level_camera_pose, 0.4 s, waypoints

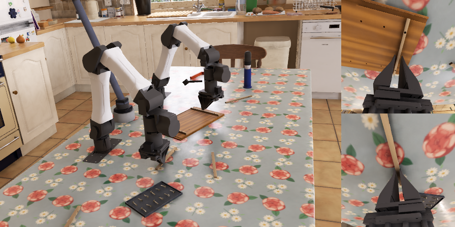R -75 613 1062, -1 100 1, 91 1 -42, 9. L 111 592 1493, 0 100 -1, 67 1 74, 15. Camera 1389, -3 38 92, 100 7 0
R481653516499600501591501458009 L528648623500600499567501574015

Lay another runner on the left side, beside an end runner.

R487644521505599510590500456005 L526643620516599497562493578030
